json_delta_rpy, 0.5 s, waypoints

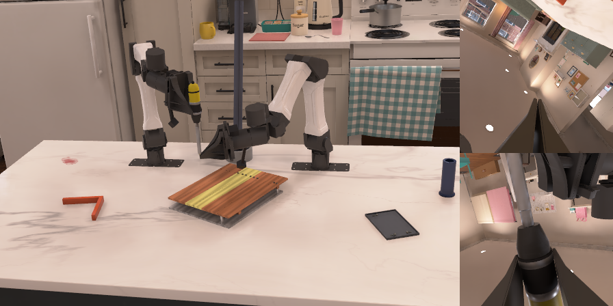R 393 -44 1077, 55 82 -14, -83 56 -1, 32. L 392 -29 933, 31 -95 -9, 86 32 -39, 1. Camera 2036 417 1634, -90 -20 -38, -19 98 -6

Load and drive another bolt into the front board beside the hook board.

{"right": {"rotation": {"roll": 0.0, "pitch": 0.4, "yaw": -0.4}, "grip": 0.36}, "left": {"position": {"x": -2.7, "y": 0.5, "z": -0.3}, "rotation": {"roll": -0.1, "pitch": -0.1, "yaw": 0.0}, "grip": 0.00}}
